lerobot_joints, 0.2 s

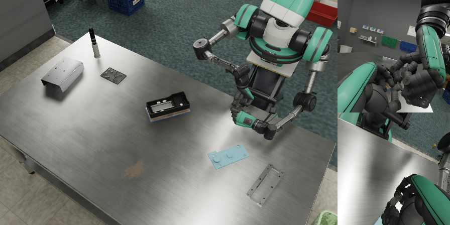R joints 81 27 -67 101 80 -91 -86, 495 -10 159, 58 -2 -82, -71 49 -51, 9, tips 17 30 106, 18 64 107, 7 44 68, -10 41 61, -21 40 55. L joints 43 13 -22 72 107 -81 -24, 496 -19 148, -58 -71 -39, -58 70 -42, 2, tips 18 -35 106, 19 -59 108, 6 -44 67, -10 -41 59, -21 -40 54. Torso joints 209. Base. Camera 1529 248 1349, -53 -35 -77, -55 83 -1
{"right_j1.pos": 81.3, "right_j2.pos": 26.9, "right_j3.pos": -67.3, "right_j4.pos": 100.7, "right_j5.pos": 80.1, "right_j6.pos": -90.6, "right_j7.pos": -86.0, "right_grip.pos": 10, "right_thumb_x.pos": 17.0, "right_thumb_y.pos": 29.6, "right_thumb_z.pos": 105.8, "right_index_x.pos": 17.6, "right_index_y.pos": 64.2, "right_index_z.pos": 107.2, "right_middle_x.pos": 6.5, "right_middle_y.pos": 43.7, "right_middle_z.pos": 68.4, "right_ring_x.pos": -9.6, "right_ring_y.pos": 41.2, "right_ring_z.pos": 61.1, "right_little_x.pos": -21.0, "right_little_y.pos": 40.2, "right_little_z.pos": 55.2, "left_j1.pos": 43.0, "left_j2.pos": 12.6, "left_j3.pos": -21.6, "left_j4.pos": 72.1, "left_j5.pos": 107.0, "left_j6.pos": -81.4, "left_j7.pos": -24.4, "left_grip.pos": 2, "left_thumb_x.pos": 18.0, "left_thumb_y.pos": -34.9, "left_thumb_z.pos": 106.3, "left_index_x.pos": 18.6, "left_index_y.pos": -58.7, "left_index_z.pos": 107.7, "left_middle_x.pos": 6.5, "left_middle_y.pos": -44.3, "left_middle_z.pos": 66.8, "left_ring_x.pos": -9.6, "left_ring_y.pos": -41.3, "left_ring_z.pos": 59.3, "left_little_x.pos": -21.3, "left_little_y.pos": -40.4, "left_little_z.pos": 53.8, "t1.pos": 209.3, "forward.pos": 0.0, "left.pos": 0.0, "turn_left.pos": 0.0}

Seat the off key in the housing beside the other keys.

{"right_j1.pos": 81.4, "right_j2.pos": 26.8, "right_j3.pos": -67.2, "right_j4.pos": 100.6, "right_j5.pos": 80.2, "right_j6.pos": -90.7, "right_j7.pos": -86.0, "right_grip.pos": 7, "right_thumb_x.pos": 17.0, "right_thumb_y.pos": 31.6, "right_thumb_z.pos": 105.8, "right_index_x.pos": 17.6, "right_index_y.pos": 62.4, "right_index_z.pos": 107.1, "right_middle_x.pos": 6.5, "right_middle_y.pos": 43.7, "right_middle_z.pos": 68.2, "right_ring_x.pos": -9.7, "right_ring_y.pos": 41.3, "right_ring_z.pos": 60.9, "right_little_x.pos": -20.8, "right_little_y.pos": 40.2, "right_little_z.pos": 55.2, "left_j1.pos": 43.0, "left_j2.pos": 12.6, "left_j3.pos": -21.6, "left_j4.pos": 72.1, "left_j5.pos": 107.0, "left_j6.pos": -81.4, "left_j7.pos": -24.3, "left_grip.pos": 0, "left_thumb_x.pos": 18.4, "left_thumb_y.pos": -39.0, "left_thumb_z.pos": 104.4, "left_index_x.pos": 18.8, "left_index_y.pos": -56.2, "left_index_z.pos": 106.5, "left_middle_x.pos": 6.5, "left_middle_y.pos": -43.9, "left_middle_z.pos": 66.8, "left_ring_x.pos": -9.8, "left_ring_y.pos": -41.2, "left_ring_z.pos": 59.1, "left_little_x.pos": -20.5, "left_little_y.pos": -39.5, "left_little_z.pos": 54.5, "t1.pos": 209.3, "forward.pos": 0.0, "left.pos": 0.2, "turn_left.pos": 0.0}
